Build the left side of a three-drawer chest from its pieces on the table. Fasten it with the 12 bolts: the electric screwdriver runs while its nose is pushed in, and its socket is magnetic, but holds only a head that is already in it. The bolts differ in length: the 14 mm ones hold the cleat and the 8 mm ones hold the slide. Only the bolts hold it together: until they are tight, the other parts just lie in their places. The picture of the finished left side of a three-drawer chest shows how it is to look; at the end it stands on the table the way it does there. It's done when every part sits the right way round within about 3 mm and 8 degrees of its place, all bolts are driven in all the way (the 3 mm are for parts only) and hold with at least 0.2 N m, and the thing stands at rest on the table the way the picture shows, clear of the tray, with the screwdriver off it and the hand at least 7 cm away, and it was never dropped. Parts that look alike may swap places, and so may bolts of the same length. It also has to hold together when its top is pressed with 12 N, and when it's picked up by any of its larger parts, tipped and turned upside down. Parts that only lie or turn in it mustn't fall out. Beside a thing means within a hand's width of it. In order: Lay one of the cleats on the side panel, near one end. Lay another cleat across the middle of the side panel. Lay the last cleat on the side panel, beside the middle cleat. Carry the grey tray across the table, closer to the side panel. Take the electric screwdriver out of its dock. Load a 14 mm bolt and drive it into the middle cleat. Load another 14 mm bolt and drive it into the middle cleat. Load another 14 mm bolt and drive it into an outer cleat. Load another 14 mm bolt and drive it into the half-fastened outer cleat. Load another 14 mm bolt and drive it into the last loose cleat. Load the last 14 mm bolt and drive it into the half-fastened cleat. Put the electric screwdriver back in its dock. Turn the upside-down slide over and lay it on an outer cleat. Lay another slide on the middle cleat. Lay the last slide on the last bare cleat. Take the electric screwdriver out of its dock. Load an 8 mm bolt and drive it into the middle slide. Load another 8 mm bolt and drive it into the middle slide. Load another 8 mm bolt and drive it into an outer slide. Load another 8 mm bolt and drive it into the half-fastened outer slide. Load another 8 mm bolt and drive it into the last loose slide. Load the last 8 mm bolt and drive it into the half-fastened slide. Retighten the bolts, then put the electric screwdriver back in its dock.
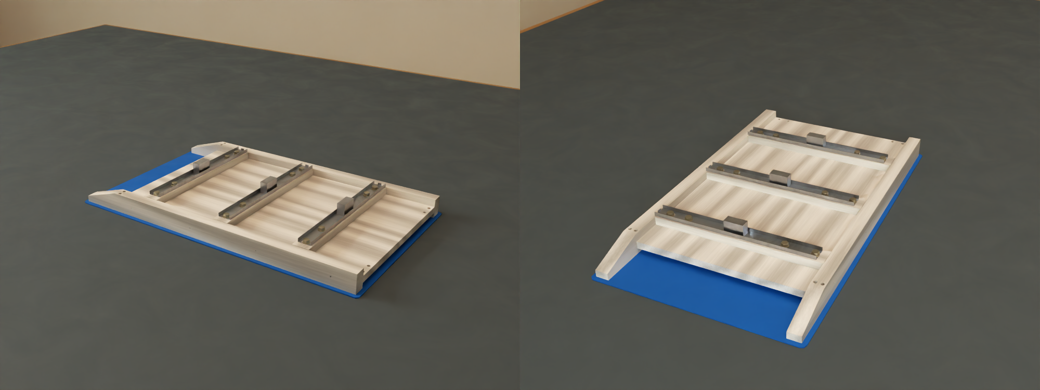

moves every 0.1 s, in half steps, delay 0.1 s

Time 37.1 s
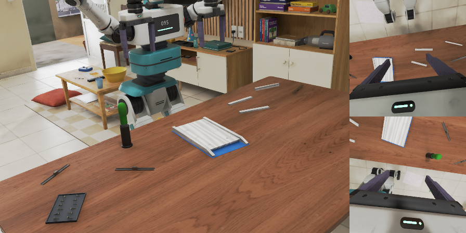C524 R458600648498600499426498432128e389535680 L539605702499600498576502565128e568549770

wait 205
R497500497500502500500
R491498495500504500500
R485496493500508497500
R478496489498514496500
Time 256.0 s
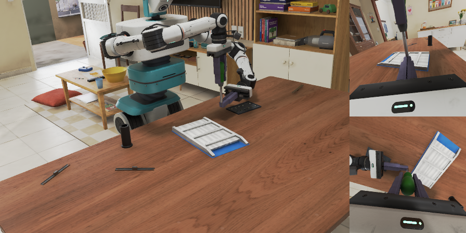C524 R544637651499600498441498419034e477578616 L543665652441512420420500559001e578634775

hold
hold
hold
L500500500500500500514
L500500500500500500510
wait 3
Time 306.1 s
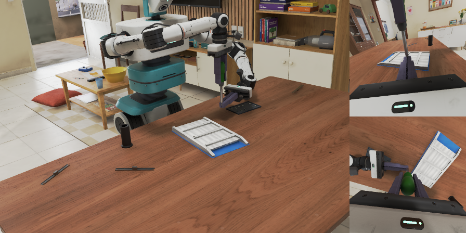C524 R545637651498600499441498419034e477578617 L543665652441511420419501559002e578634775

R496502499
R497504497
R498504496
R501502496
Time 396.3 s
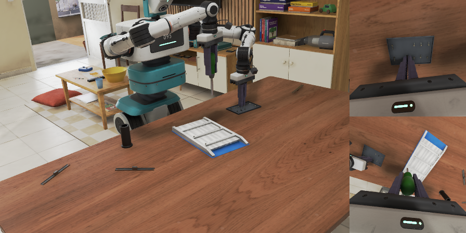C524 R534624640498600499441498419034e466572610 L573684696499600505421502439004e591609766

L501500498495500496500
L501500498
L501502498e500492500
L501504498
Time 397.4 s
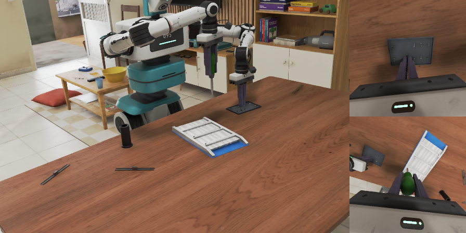C524 R534624641498600499441498419034e466572610 L573685696501600502421502438004e590608768

L500502500500500500497
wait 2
L500502500500500500508
L502502501500500500497
hold
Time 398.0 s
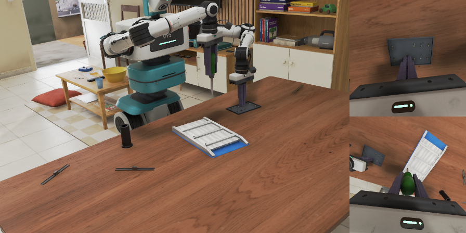C524 R534624640498600499441498419034e466571610 L573685696501600502421502438002e590608768

hold
L500502500500500500508
hold
hold
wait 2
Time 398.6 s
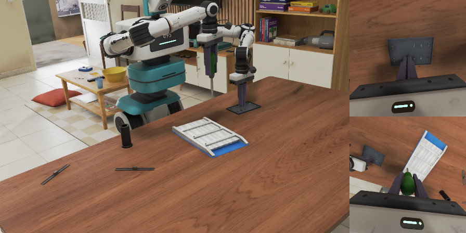C524 R534624641498600499441498419034e466571610 L573685696501600502421502438003e590608768

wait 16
R503498503 L499496502500500500490
R508498506 L499486502
R517498517 L498468499500498500500
R531498525 L498446499499494502500
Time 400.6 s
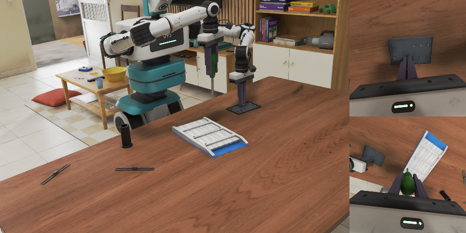C524 R535624641498600499441498419034e467571610 L573683696501600502421502438002e590607769

R539506532 L497444495496482505500
R539518537 L493460489492460509500
R531530531 L489478485490446512500
R520536519 L490490484489442514500
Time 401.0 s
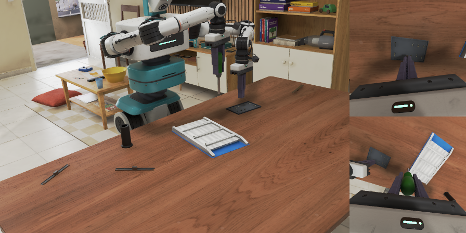C524 R543627649498600499442498419034e475572616 L572673694497600497437496423002e590604770

R509534508 L493496484490442515500
R503526503 L491498485493444518500
R502514501 L491496485493444521500
L490496484493442521500
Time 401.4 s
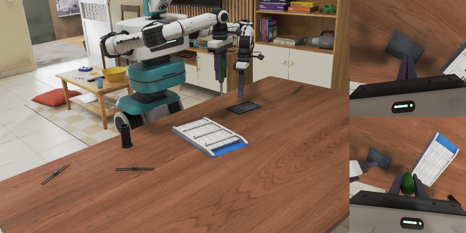C524 R545634650498600499441498419034e477576617 L570671691488598487477484404002e589604775

L491496485495444522500
L490496484497446523500
L491496485498444524500
L491498485498444527500
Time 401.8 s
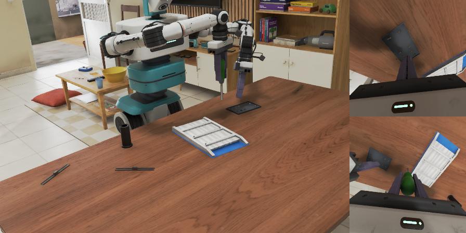C524 R545634650498600499441498419034e477576617 L568671687479595476522481404002e588604779

L489498485498446527500
L489496485500448528500
L489494485501448530500
L491494485502448533500
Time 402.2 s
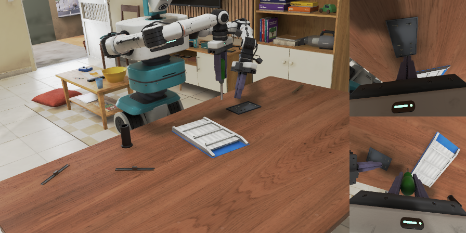C524 R545634651498600499441498419034e477576617 L566670684471589466562490422002e586603782

L491496485503450534500
L491496485505452535500
L490496487506452536500
L490494487508452538500
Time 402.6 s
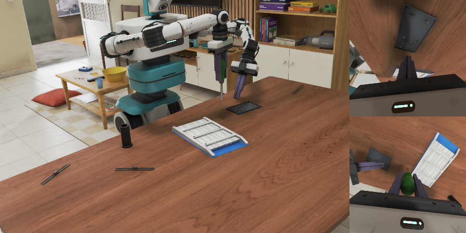C524 R545634650498600499441498419034e477576617 L564669681464582456587513452002e585603785

L490494487508454538500
L489494485509456539500
L489494485510456542500
L490494484510458542500
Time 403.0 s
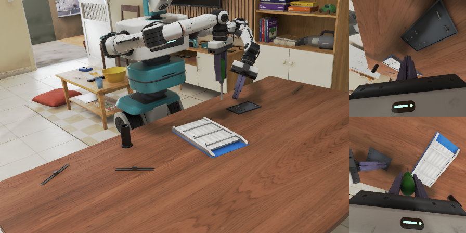C524 R545634650498600499441498419034e477576617 L562668678457573447590542486002e584603786

L491494485511460543500
L491494485513460544500
L491494485513462544500
L491494485513464544500e501498498
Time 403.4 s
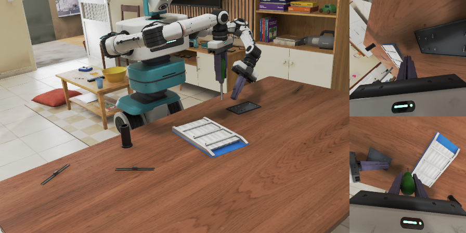C524 R545634650498600499441498419034e477576617 L560667675452564439570569517002e584604787

L490494487513464547500
L491492485515466548500
L490494487516468550500
L491492485516470550500
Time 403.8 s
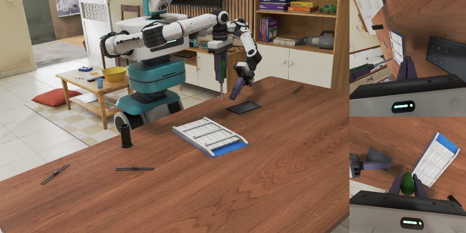C524 R545634651498600499441498419034e477576617 L557665672448553432533585541002e584604787

L492492488516472550500
L492492488518474551500
L492492488518474551500
L493492486518476551500
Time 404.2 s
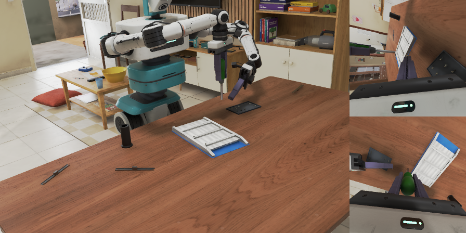C524 R545634651498600499441498419034e477576617 L556664669445541427489583555002e584606786

L490492487519478552500
L490492487521480553500
L490494487519482555500e499526494
L490494487519484555500e495534496
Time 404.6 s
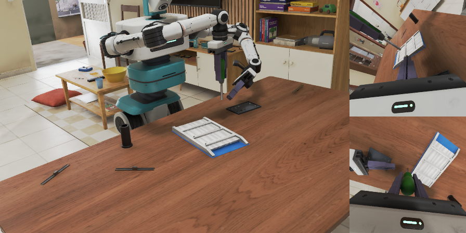C524 R545634650498600499441498419034e477576617 L554662666443530423450561561002e584609784

R500498500 L492492488519486555500e491538498
L492492488519486555500
L488498483519490552500
L480504471519492547500
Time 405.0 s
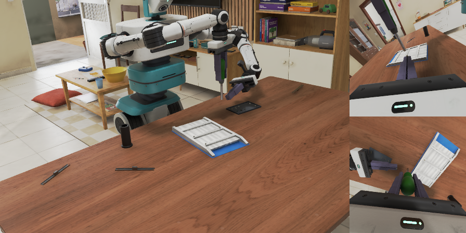C524 R545634650498600499442498419034e477577618 L552661663442517421424524561002e582617783

L474512463513494534500e488552474
L468516458508496519500e483556473
L471518463504498508500e485548474
L480512473
